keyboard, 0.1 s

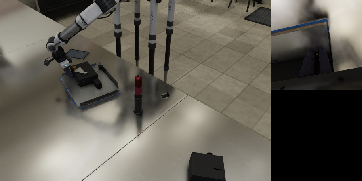R -398 825 1135, 20 97 11, -53 1 85, 12. Base. Camera 856, 0 64 77, 100 0 0

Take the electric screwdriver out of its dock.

> r2
